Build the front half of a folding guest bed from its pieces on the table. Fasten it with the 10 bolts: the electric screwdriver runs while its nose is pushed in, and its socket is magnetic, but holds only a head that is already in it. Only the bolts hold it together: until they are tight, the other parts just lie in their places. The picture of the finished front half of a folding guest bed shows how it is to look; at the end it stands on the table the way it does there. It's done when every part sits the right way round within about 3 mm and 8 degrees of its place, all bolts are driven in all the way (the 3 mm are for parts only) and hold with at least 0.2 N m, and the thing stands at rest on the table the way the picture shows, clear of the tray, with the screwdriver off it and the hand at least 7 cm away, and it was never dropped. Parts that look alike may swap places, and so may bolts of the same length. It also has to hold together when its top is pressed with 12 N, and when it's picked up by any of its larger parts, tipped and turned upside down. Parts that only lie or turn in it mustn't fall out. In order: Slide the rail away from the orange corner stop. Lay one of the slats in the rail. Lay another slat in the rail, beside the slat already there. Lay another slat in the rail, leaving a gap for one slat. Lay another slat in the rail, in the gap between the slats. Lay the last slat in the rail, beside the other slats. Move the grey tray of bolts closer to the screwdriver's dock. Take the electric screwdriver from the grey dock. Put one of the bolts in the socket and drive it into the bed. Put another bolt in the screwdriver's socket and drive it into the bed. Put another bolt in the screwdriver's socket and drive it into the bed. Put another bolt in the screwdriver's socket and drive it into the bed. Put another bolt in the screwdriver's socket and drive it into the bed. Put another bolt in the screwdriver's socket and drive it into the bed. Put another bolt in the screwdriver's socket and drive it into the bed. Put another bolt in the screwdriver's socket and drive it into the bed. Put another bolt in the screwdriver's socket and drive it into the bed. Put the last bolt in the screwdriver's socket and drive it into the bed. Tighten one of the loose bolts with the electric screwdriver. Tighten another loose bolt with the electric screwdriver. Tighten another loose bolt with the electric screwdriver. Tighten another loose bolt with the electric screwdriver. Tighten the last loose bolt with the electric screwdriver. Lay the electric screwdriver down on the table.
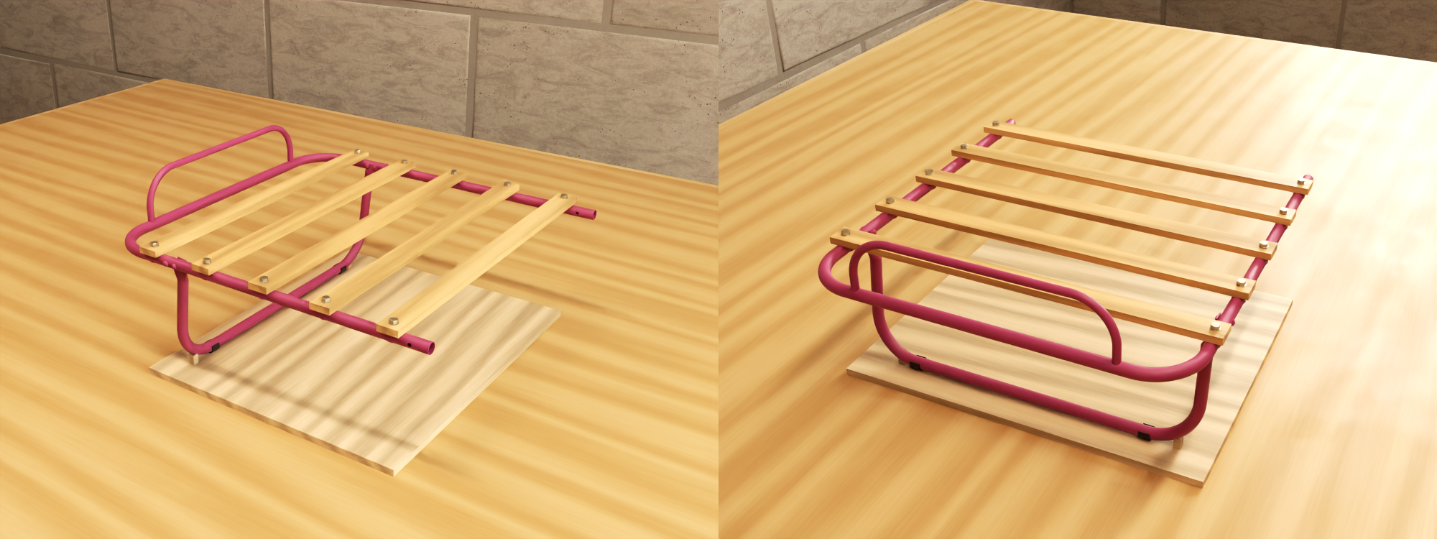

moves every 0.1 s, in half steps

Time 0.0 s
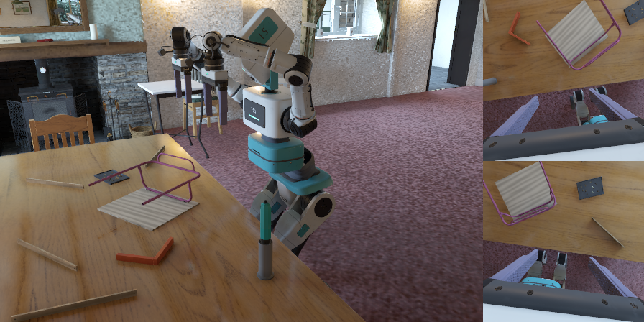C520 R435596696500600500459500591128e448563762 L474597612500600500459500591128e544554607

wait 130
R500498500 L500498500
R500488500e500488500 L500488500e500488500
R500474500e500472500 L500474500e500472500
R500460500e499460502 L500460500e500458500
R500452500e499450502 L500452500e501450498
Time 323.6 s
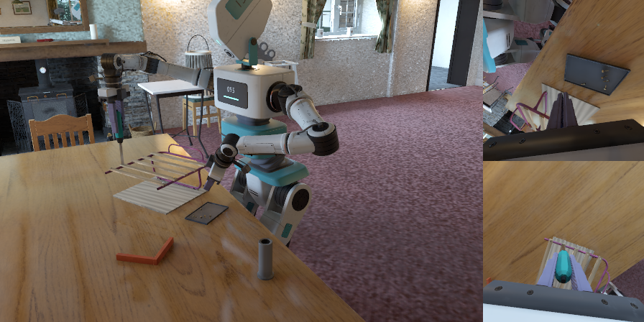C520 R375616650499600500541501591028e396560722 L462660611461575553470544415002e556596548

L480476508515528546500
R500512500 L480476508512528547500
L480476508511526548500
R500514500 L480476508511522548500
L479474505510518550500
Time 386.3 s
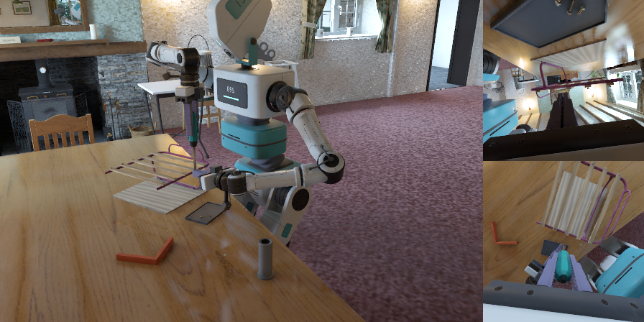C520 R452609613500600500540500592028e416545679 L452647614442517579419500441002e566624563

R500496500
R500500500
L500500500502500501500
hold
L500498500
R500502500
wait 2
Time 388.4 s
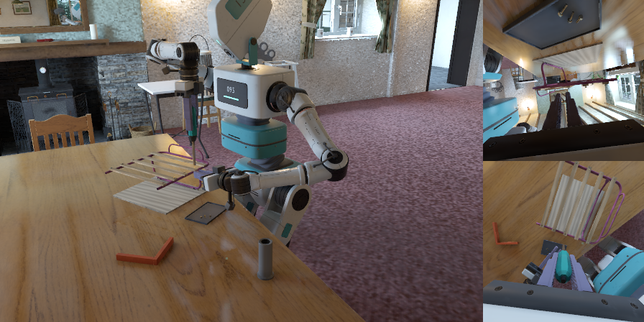C520 R451605617500600500540500592028e416543681 L455646609442520579420504440012e568621562

R483496578 L510518475490492454500
R484506581 L503522481489488449500
R488512560 L501526481487486448503
R494520530 L502526479485484447500
R498522511 L503524478484480448500
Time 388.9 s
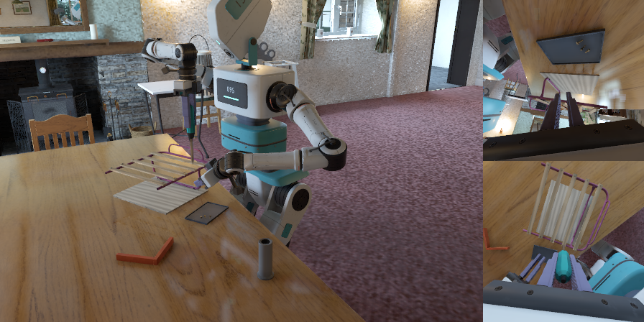C520 R448608632500600500540500592028e408544696 L456653603451556567438531428016e565610554

R501512503 L503524478483476450500
L503524481482474452500
L503522478481472453500
L501520477480470455503
L502520475479468457500
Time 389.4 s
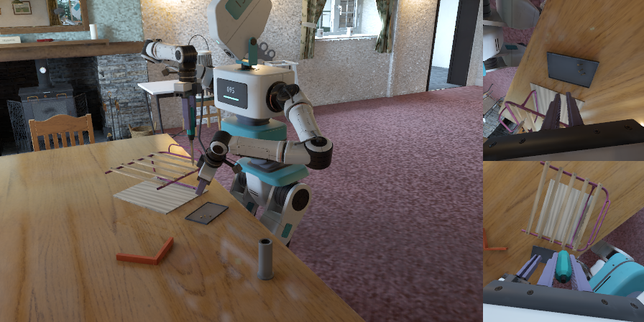C520 R448609632500600500540500592028e408544696 L457659597468585543475536410015e553607550

L504520476476466460504
L504520476475464462500
L504518476473464465500
L505518475470462465500
L507520476471464471500
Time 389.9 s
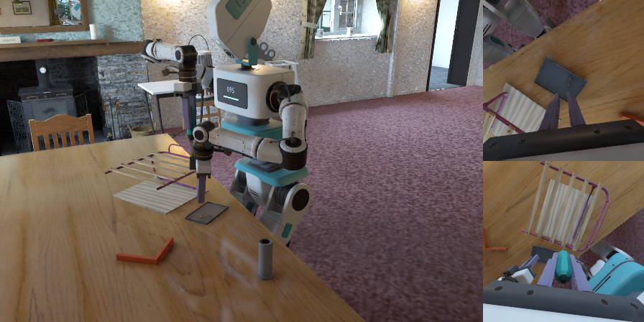C520 R448609632500600500540500592028e408544696 L458665590491599512518514403019e534607550

L506526480474470478500
L505530486481478482504
L502532494
L501526498497498498500
L500514500
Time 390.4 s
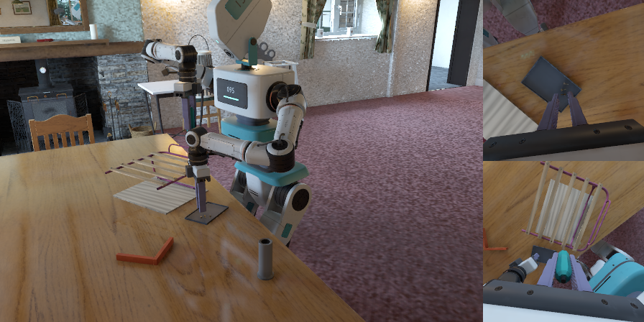C520 R448609632500600500540500592028e408544696 L459672587501600500531500405023e525610552

L499502502500500500497
L500500500
hold
L500500500
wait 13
R503502499
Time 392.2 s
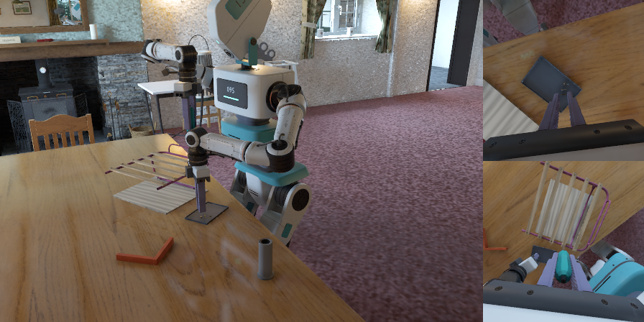C520 R448609632500600500540500592028e408544696 L459672587501600500531500405020e525610553

R508510496
R508512496
R504510498
R500506500
R500502500
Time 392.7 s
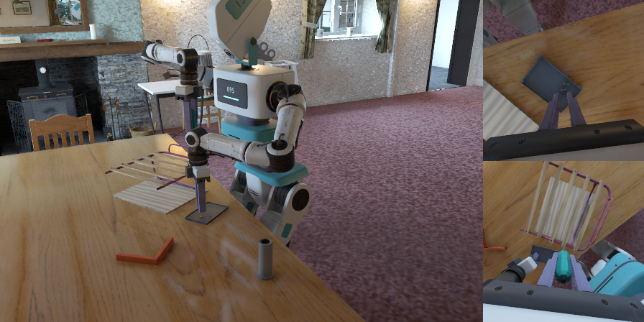C520 R449612632500600500540500592028e408545694 L459672587501600500531500405020e525610553

R500502500
hold
R500502500
R500504500
R500506500
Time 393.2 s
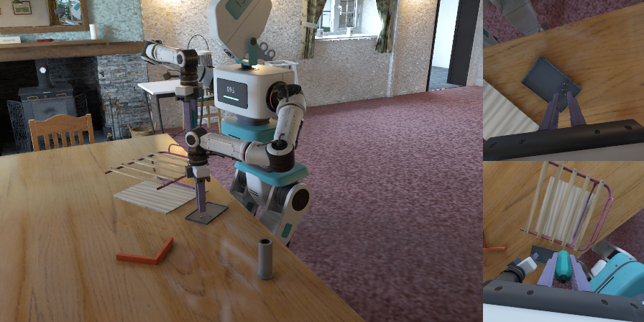C520 R449612632500600500540500592028e407545694 L459672587501600500531500405020e525610553

hold
hold
hold
hold
hold
R498496499
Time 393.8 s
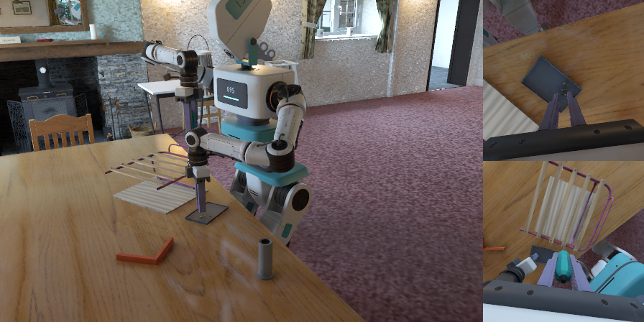C520 R449613632500600500540500592028e407546694 L459672587501600500531500405020e525610553

R500488500
R500490500
hold
R500500500
R500502500
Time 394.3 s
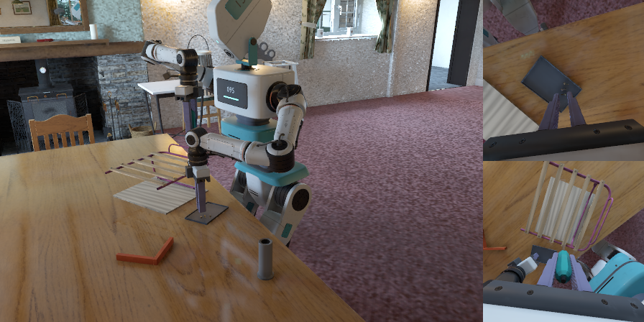C520 R449612631500600500540500592028e407545694 L459672587501600500531500405020e525610553

R502504501
R503506499
hold
hold
hold
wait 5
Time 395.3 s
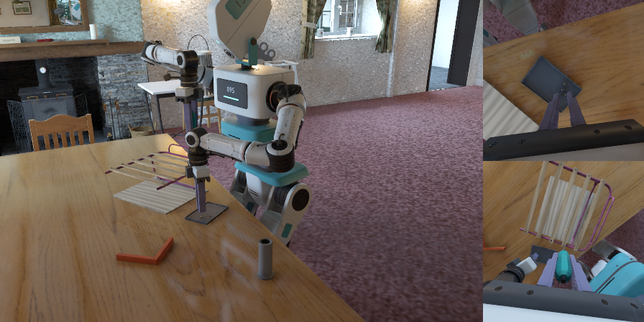C520 R449613631500600500540500592028e407546694 L459672587501600500531500405020e525610553

hold
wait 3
R499500502 L498508499
R499504502e501496503 L494520498
R496506499 L492526497
R494502498 L494524498
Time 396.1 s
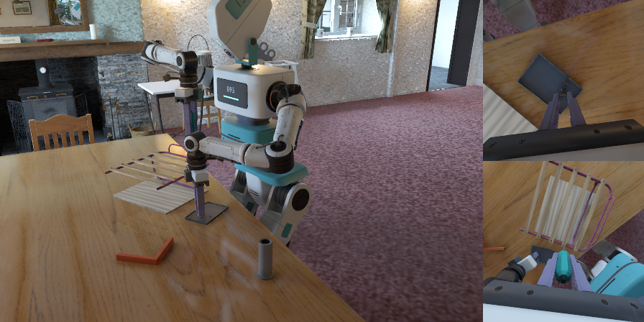C520 R449614631500600500540500592028e407546694 L458676586501600500531500405020e525611553

R498502496 L496520499
R505502496 L498518499501500503490
R509504501 L500512500
R504504508 L500504500500500500500
R496502509
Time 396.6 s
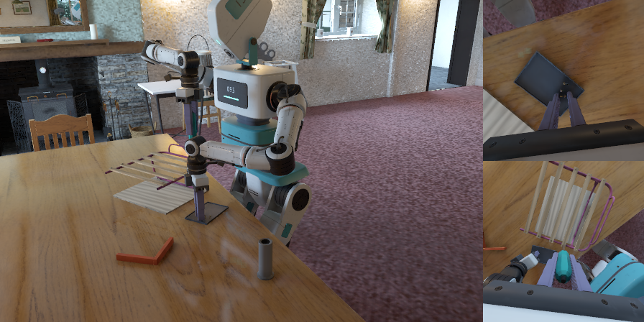C520 R449614632499600499540501592028e407545694 L457680586500600500531500405014e525613554

R492504504 L500500500
R495504497
R502502494
R505502496 L499500502500504500500
R505500503 L497502505500510500500
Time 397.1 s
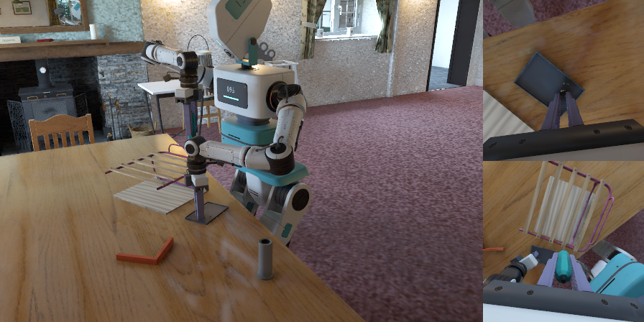C520 R449614631499600501540500592028e407546693 L457680587500600500529500404014e525612554

R501500506 L497502505500514500500
R496500502 L497502505500516500500
R497500498 L497502505500516500500
R499502494 L495502504500514500500
R503502495 L495502504500514500500
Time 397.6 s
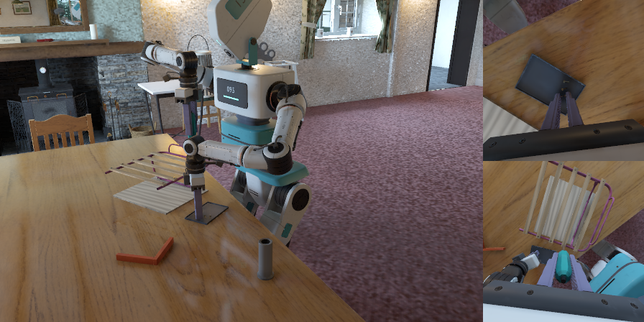C520 R449614631500600501540499592028e407546694 L456680588500600500515500401014e523612554

R504502498 L495502504500516500500
R502500501 L494500505500516500500
L496500507500514500500
R498500499 L497500505500514500500
L497500505500516500500
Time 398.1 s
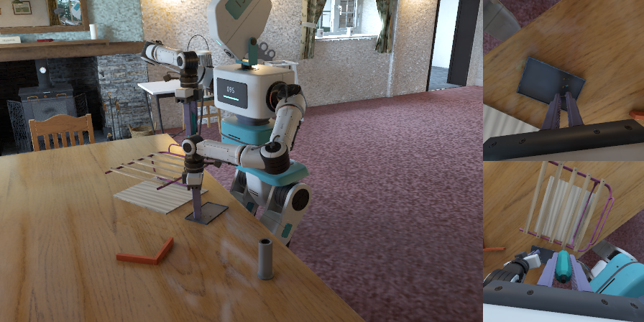C520 R449614632500600500540500592028e407546694 L455680590500600500500500400014e521612554

R500500500 L497500505500514500500
L498500503500512500515
L499500502502510501506
hold
hold
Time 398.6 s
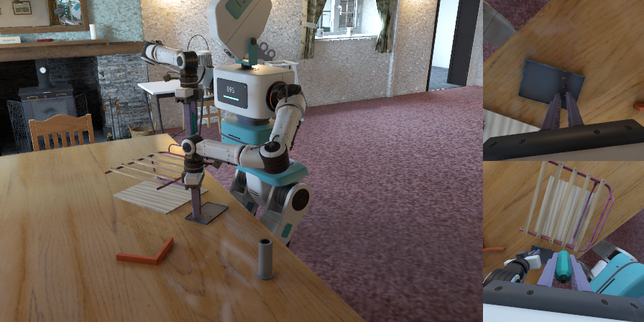C520 R449614632500600500540500592028e407546694 L454680590500600500491500400018e521612555

hold
hold
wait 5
L500490500500498500500
L500476500500492500503
L499474502498476499500
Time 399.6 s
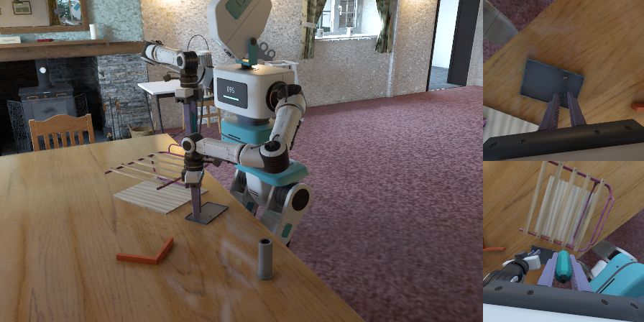C520 R449614632500600500540500592028e407546694 L454677590500600500494500400020e521611554

L501486503500458500496
L501494506500444500500
L501496506500436500491
L500494507500434500500
L503494507500434500493
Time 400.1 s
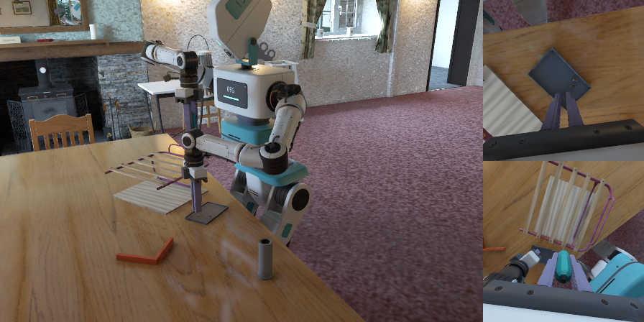C520 R449614632500600500540500592028e407546694 L455674591500600500546500411014e520613555

L503496507500434500500
L501496506500434500500
L501496506501434498500
L503494507500434500497
L503496507500438500507
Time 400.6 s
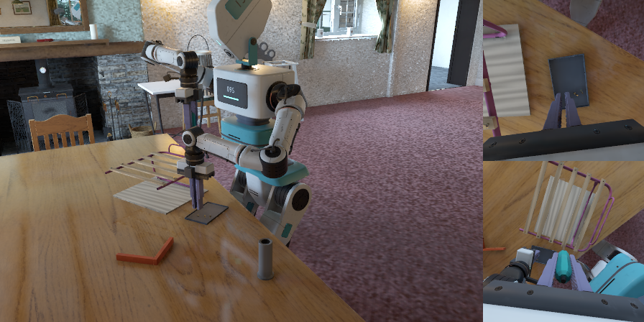C520 R449614632500600500540500592028e407546694 L456673593500600500590500456009e520616557

L502496504500444500500
L501498503500454500500e499502502
L501498503500470500500
L501498503500484500500
hold
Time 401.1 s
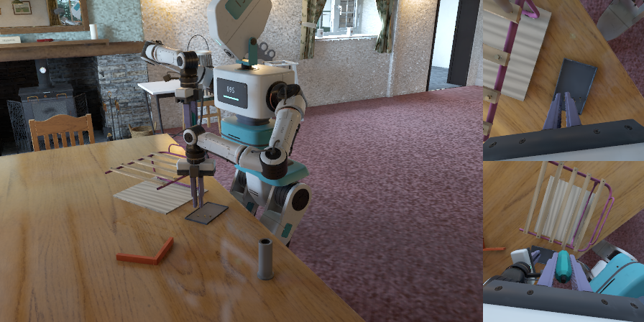C520 R449614632500600500540500592028e407546694 L456672594499600500600501491010e520617557

hold
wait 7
R500502500
R500506500
R500510500
R500510500
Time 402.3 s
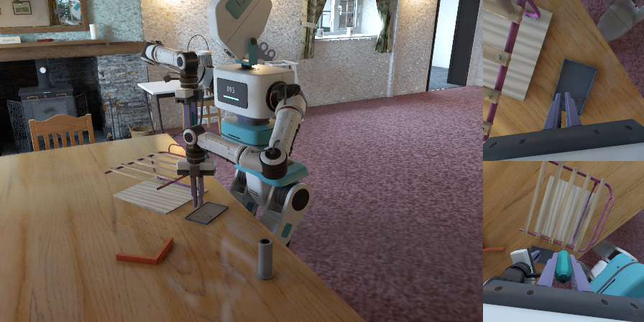C520 R449615632500600500540500592028e407546694 L456672594499600500600501491010e520617558

hold
hold
hold
hold
hold
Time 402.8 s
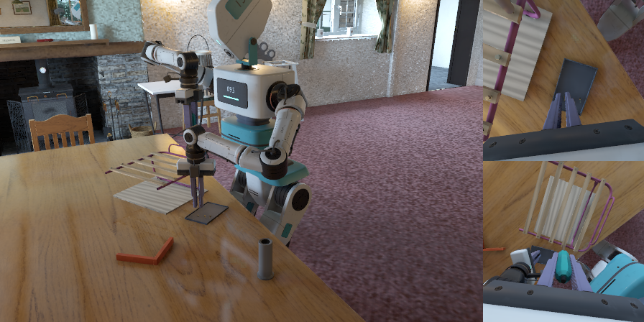C520 R449615632500600500540500592028e407546694 L456672594499600500600501491010e520617557

R500508500
hold
hold
R500504500
R501500498
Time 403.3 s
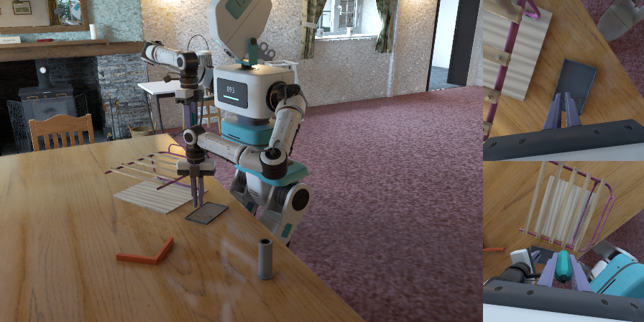C520 R449615632500600500540500592028e407546694 L456672594499600500600501491010e520617557

R501498498
R500498500
R500500500
hold
hold
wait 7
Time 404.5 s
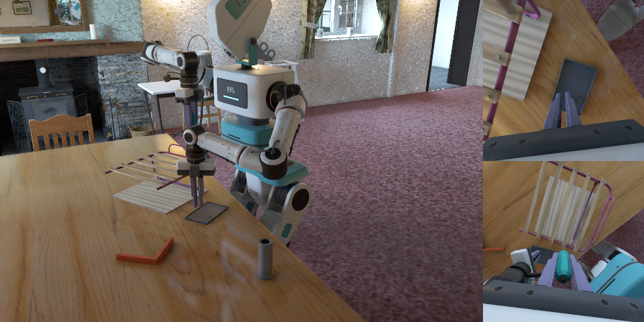C520 R449614632499600500540500592028e407546694 L456672594499600500600501491010e520617557

L499508497
L500520493
L500526490
L498526492
L499522497
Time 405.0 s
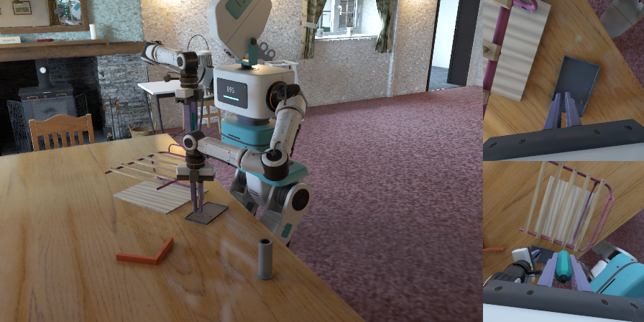C520 R449614632499600500540500592028e407546694 L456677593500600500600500491010e522619558

L503518499
L501512498
hold
L500502500
L500502500500500500490
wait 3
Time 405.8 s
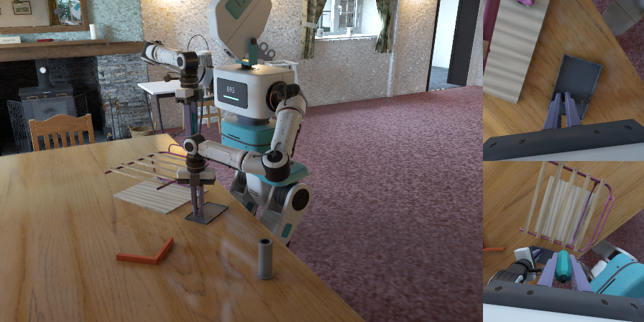C520 R449614632499600500540500592028e407546694 L456680593500600500600500491010e522620558

hold
hold
hold
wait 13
L500492500
L500476500
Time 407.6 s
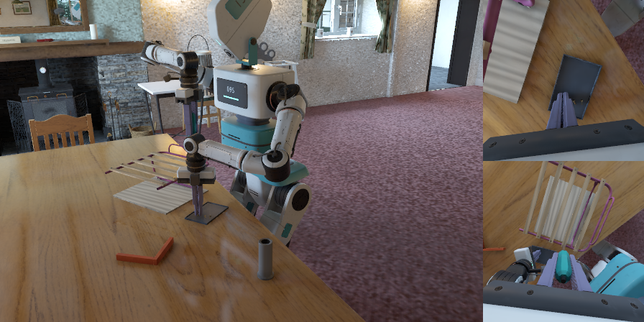C520 R449614632500600500540500592028e407546694 L456679593500600500600500491002e522620558

R501498498500498500500 L499460502503508502500
R501496498500494500500 L499454509510524507500
R500492500498492499500 L498460513517538514500
R500484500 L496474517520546521500
R500468500 L495482518519550525500
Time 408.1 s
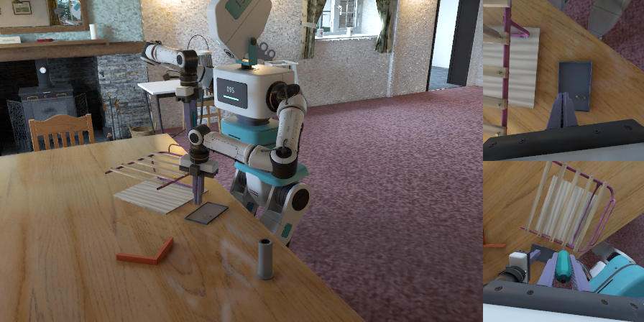C520 R449612632500600500536500593028e407546694 L455669596489598515591516462002e528616555

R497446501 L495484518518552527500
R500440486 L497486519516552530500
R506456451500504500500e532476464 L495484518515550535500
R511474427502506501500 L496484517514548536500
R510484425502506501500 L496484517511546537500
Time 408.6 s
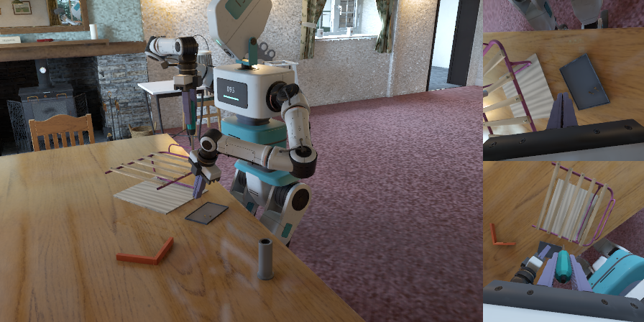C520 R450601620500600501539499592028e413541687 L454664601472589537555546430002e542615553

R506496441497504501500 L498482518510546538500
R501514470497502501500 L498482518508546542500
R500520490 L495482518506542545500
R499512497 L496480517505540547500
L499480516504538548500
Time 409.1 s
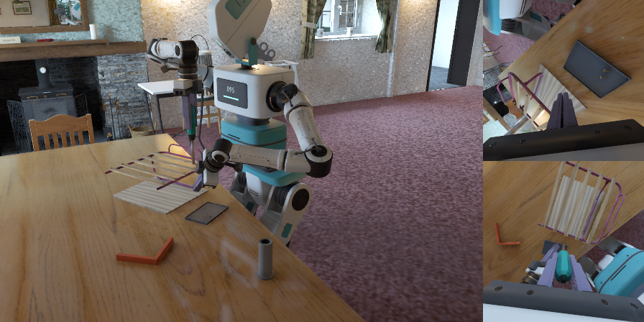C520 R451603614500600500540500591028e417543681 L453659606458571557500562422002e554615554

L499482516502536550500
L498482518500534550500
L497480515498532552500
L497480515497530554500
L497480515498526557500
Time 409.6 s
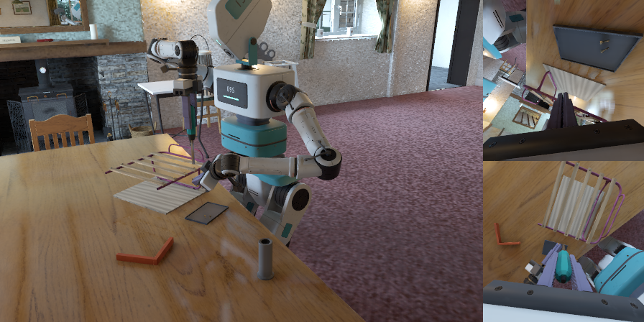C520 R451603614500600500540500591028e417543681 L452653610448548571448548429002e562619558

L499478516497524558500
L501478513495522557500
L501478513495518557500
L499482512496512553500
L499484512495508543500
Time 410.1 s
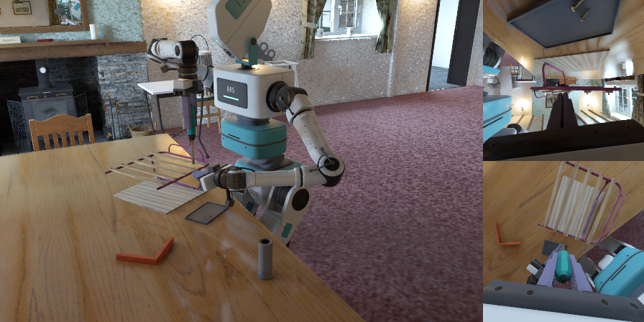C520 R451603614500600500540500591028e417543681 L452648613442521578422511439002e566628566

L500488507496506531500
L499494504498504518500
L501498503500502507500
hold
hold
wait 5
